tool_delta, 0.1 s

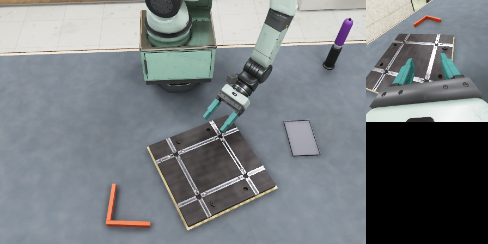R 107 967 696, -63 45 -64, -71 0 70, 64. Camera 1071, 0 81 58, 100 0 0

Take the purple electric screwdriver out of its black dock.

R532519464495491503500
